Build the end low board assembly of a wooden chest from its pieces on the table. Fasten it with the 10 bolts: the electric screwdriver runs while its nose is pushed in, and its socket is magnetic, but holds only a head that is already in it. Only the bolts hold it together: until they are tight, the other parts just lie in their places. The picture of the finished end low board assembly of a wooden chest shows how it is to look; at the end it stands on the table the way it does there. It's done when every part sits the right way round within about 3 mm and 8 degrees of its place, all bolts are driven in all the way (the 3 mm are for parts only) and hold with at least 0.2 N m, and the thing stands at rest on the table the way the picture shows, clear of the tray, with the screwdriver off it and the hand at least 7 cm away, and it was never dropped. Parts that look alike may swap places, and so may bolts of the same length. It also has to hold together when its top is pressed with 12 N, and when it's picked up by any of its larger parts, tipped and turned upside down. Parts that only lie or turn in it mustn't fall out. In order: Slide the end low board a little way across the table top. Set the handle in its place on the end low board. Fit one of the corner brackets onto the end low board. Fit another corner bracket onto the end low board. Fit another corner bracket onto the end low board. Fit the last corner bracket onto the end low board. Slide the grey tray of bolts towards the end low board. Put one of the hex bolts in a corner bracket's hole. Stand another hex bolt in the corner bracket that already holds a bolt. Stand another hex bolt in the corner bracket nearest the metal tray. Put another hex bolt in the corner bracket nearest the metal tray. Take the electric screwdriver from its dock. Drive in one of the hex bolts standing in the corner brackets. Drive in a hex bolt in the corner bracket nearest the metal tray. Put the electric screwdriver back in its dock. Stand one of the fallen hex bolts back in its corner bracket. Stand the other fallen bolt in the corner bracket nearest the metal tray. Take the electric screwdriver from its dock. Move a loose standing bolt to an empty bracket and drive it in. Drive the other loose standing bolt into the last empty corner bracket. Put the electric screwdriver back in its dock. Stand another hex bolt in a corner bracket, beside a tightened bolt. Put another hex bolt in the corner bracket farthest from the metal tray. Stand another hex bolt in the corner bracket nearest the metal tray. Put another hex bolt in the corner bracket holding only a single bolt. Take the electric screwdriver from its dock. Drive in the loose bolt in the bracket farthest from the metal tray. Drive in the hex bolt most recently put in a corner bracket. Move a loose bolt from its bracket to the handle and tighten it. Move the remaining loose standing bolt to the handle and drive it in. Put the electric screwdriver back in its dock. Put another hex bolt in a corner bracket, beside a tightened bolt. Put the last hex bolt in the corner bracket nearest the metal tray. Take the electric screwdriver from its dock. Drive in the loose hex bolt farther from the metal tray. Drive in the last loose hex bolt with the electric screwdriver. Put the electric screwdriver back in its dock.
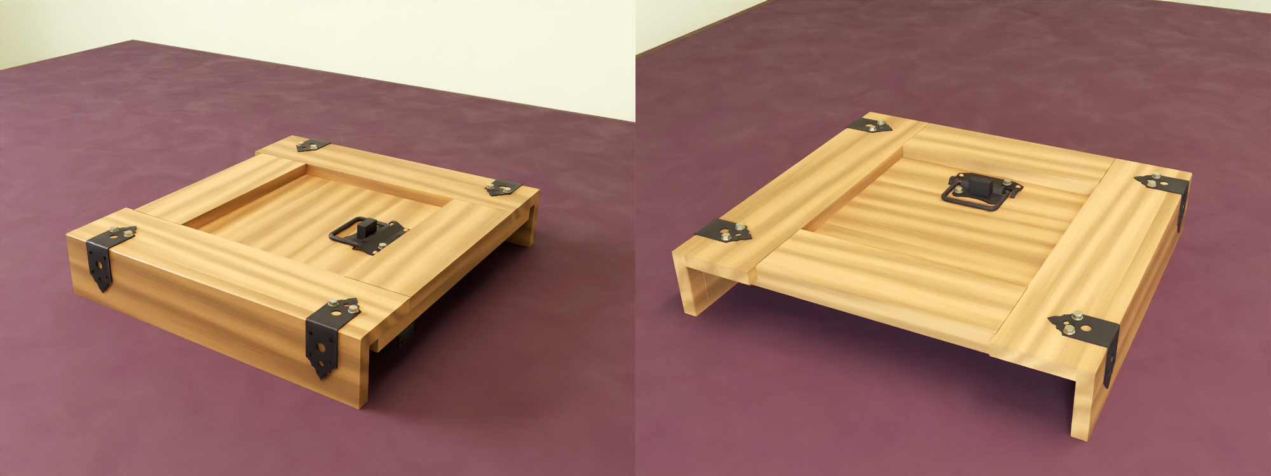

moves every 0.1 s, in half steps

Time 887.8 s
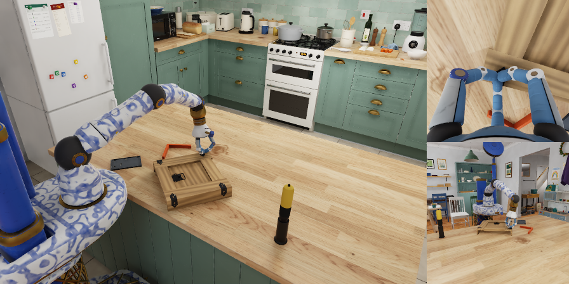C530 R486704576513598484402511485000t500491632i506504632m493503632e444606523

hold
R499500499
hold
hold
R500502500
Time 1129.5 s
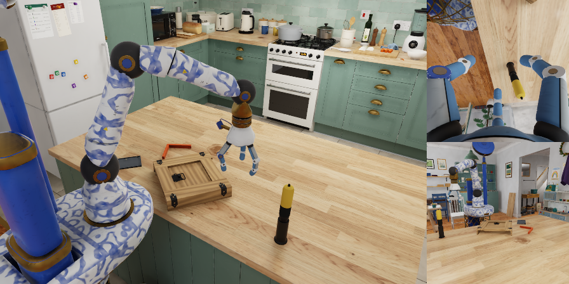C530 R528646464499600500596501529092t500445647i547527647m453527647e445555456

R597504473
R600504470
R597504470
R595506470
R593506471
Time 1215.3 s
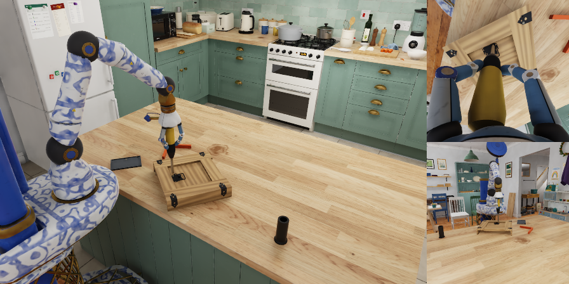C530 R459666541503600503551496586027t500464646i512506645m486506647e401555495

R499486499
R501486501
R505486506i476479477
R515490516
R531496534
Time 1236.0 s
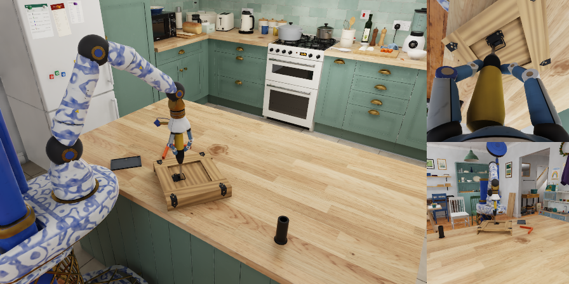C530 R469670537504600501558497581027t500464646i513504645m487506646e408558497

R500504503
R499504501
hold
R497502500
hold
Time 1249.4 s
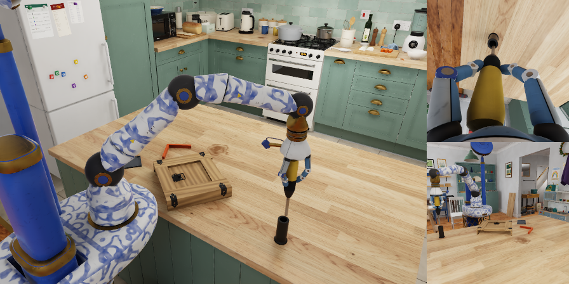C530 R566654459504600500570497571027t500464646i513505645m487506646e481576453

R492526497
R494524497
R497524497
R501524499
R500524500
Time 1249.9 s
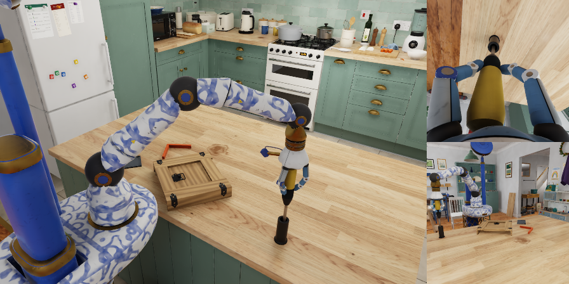C530 R566661458503600500570498572027t500464646i513505645m487506646e482577454

R497524500
R499526499
R501534499
R501544499
R499546499
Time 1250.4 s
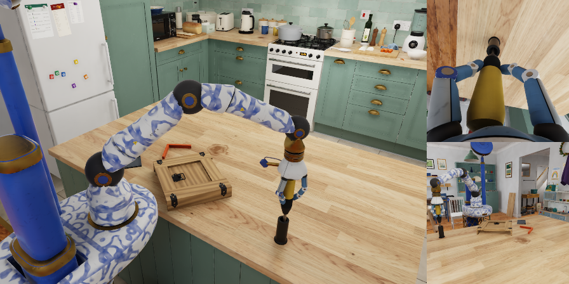C530 R566672458503600500570498572027t500464646i513505645m487506646e484580454

R499540499
R499524499
hold
hold
hold
hold
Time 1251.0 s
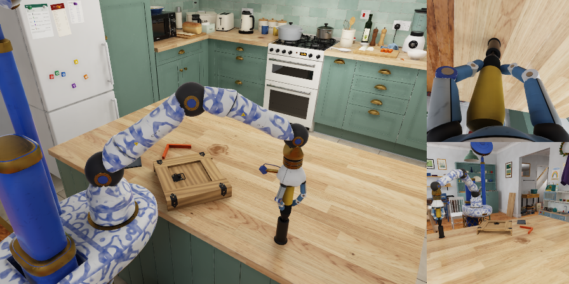C530 R566676458503600500570498572027t500464646i513505645m487506646e486581454

hold
R499498501
R499502501
R499506501
R499506501
R499504501
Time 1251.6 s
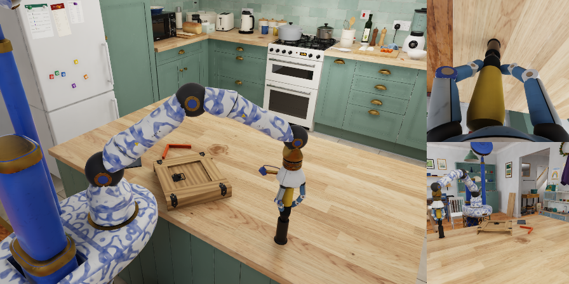C530 R566678458503600500570498572027t500464646i513505645m487506646e486582454

R499504501
R500506500
R500506500
R500504500
R500506500
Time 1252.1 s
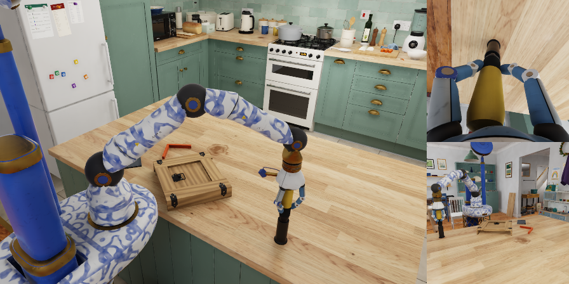C530 R566680458503600500570498572027t500464646i513505645m487506646e486583454

R500506500
R500494500
hold
Rm523473476
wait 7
R499496499
R499498499t500526490i485488490m518482486
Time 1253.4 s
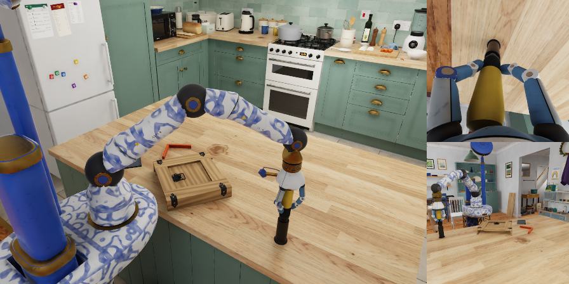C530 R566680458503600500570498572027t500464646i513505645m487506646e486583454

Rt500506499i496496498m504495498
Rt500499500i501500500m499500500
Rt500498500i501500500m499500500
Ri502500499m498500499
Rt500499499i502501499m498500499
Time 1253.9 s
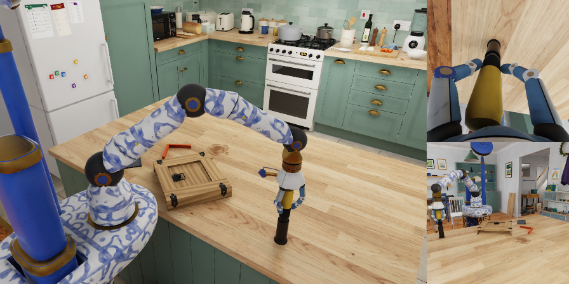C530 R566680458503600500570498572032t500460646i515506646m485508647e486583454

R500500500t500494500i508505500m492504499
Rt500493501i513509501m486508500
Rt500495501i513510501m485509500
Rt500500501m491507501
Rt500497500i510507500m491506500
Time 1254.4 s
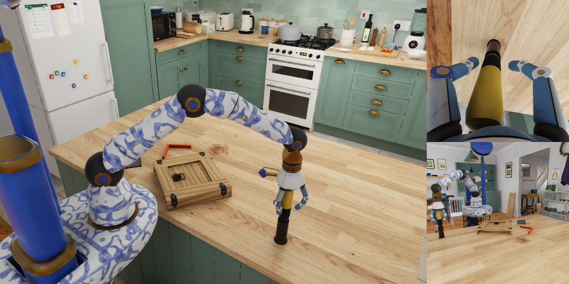C530 R566680458503600500570498572058t500454647i528516646m471516646e486583454

Rt500496500i508505500m493505500
Rt500495500i508505500m493504500
Rt500492500i509505500m492505500
Rt500495500
Rt500498500
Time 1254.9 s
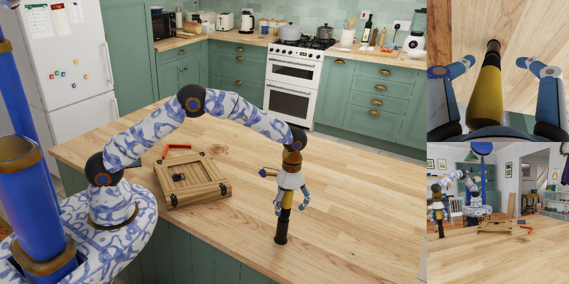C530 R566680458503600500570498572080t500447647i540523646m461523647e486583454

R500494500t500502500
R500478500t500504500
R499460499t500505500
R499442499
R500430497
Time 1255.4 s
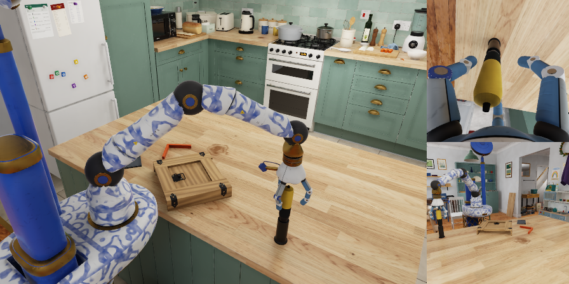C530 R565672458503600500570498572080t500451647i541524646m459524647e484580454

R501422499
R500422500
R501424501
R500430503
R500442503
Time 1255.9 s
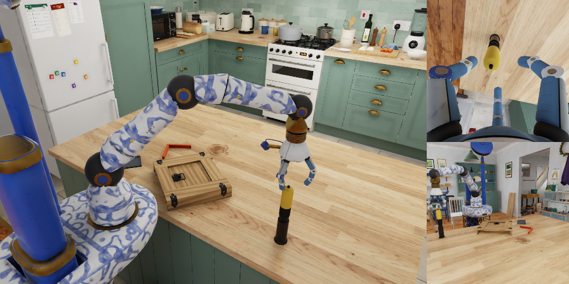C530 R566652458503600500570498572080t500452647i541524646m459524647e481575453

R499456501
R500478500
hold
hold
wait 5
B500501500
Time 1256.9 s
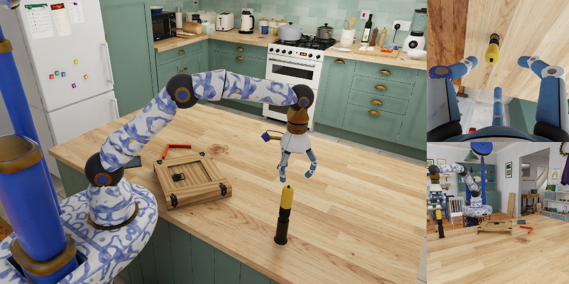C530 R566646458503600500570498572080t500452647i541524646m459524647e480575453

B500508500
B500519500
B500530501
B500540501
B500547501
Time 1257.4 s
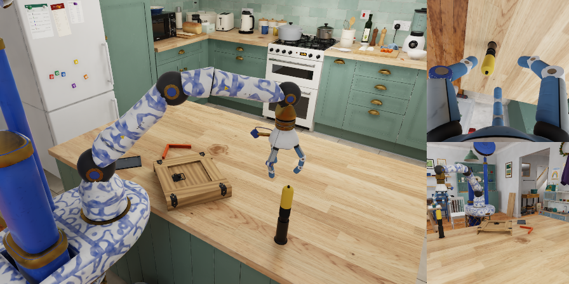C530 R556646465503600500570498572080t500452647i541524646m459524647e470575460

B500550501
B500549501
B500545501
B500538501
B500527501
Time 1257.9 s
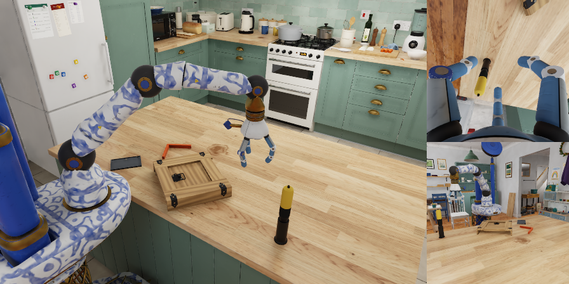C530 R536646480503600500569498572080t500452647i541524646m459524647e451575474

R501500499 B500514500
hold
hold
hold
hold
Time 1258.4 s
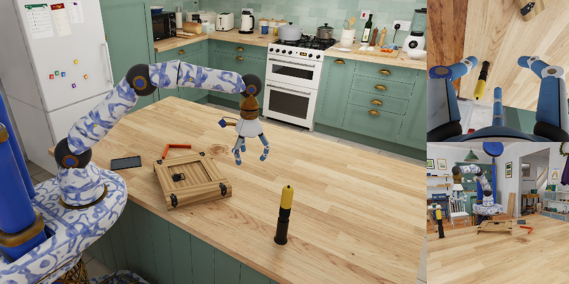C530 R533646482503600500569498572080t500452647i541524646m459524647e448575477

hold
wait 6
Rt500498501i502501501m498501501
Rt500490502i509505502m491505502
Rt500479502i519511502m481511502
Rt500474500i525515500m475515500
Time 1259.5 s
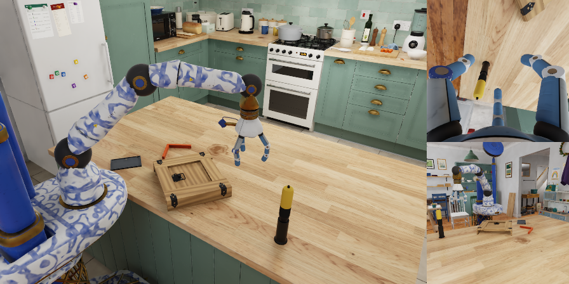C530 R533646482503600500569498572091t500446648i546526648m454526648e448575476

Rt500478498i521513498m478513498
Rt500486498
Rt500492498
hold
Rt500499500i501500500
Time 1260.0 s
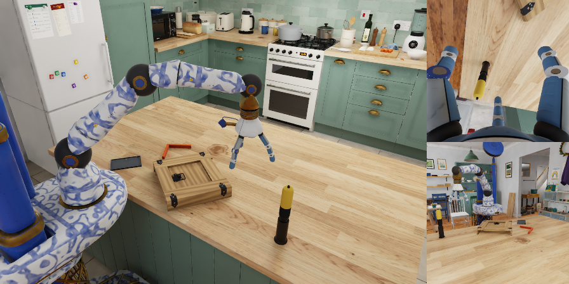C530 R533646482503600500569498572142t500418647i570541647m429541647e448575476

hold
hold
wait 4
R494502505t500502500i498499500m501499500
R478508520500496500500t500509503i489493504m511493504
R457514536500494500500t500518504i477487506m523486506
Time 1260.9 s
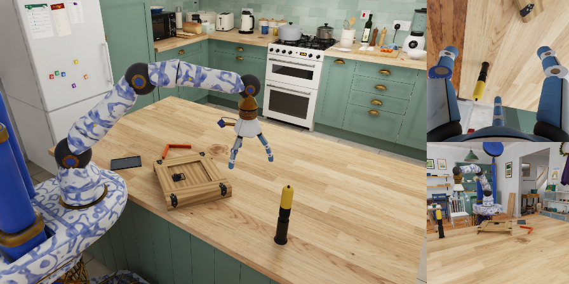C530 R531647484503600500568498573142t500420648i568539647m431540648e446573477

R441522551500492500500t500530504i462478504m539478504
R431528564499490501500t500527502i465480501m536480501
R428530569499490501500t500526499i466480494m534481494
R426528571500490500500t500515496i482489493m518489493
R428528569501490501500t500484495i526515495m474515495
